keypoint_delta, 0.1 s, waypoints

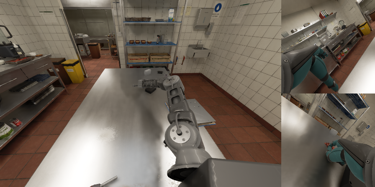R 28 592 895, 7 95 31, 18 -31 93, 0, tips 33 78 94, 28 111 121, 5 40 64, -10 37 59. L -429 417 -290, -45 87 21, 77 50 -39, 96, tips 15 12 123, 22 -106 124, 4 -106 125, -12 -107 122. Base. Head -85 37. Camera 1341, 0 60 80, 100 0 0

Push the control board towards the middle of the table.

R472502466498500501498500501t500500500i501498501m500500500r500500500 L499499500497498502504503498t500500500i500501500m500500500r499501500 B500500500 E501500
